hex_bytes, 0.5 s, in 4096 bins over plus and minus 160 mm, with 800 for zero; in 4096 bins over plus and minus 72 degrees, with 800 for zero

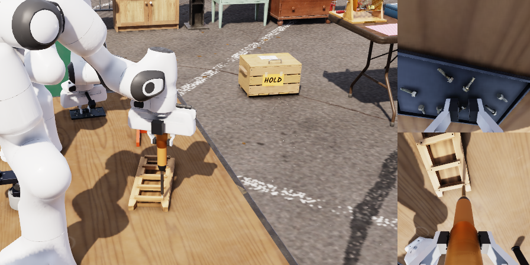R -94 707 1413, 0 100 1, 97 0 -24, 34. L -477 923 2125, 0 100 2, -85 1 -53, 12. Camera 940, 1 43 90, 100 -2 0

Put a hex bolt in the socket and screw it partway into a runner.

800800800800800800FFF7FF7FF7BD800800800DC7
